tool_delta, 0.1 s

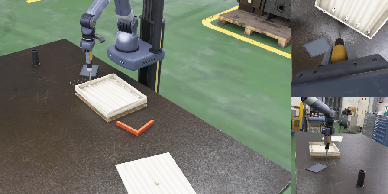R -264 908 1790, 0 100 0, -11 0 -99, 36. Base. Camera 1062, 3 54 84, 100 -5 0

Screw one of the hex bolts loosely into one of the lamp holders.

R501500497500500500464 B500500500
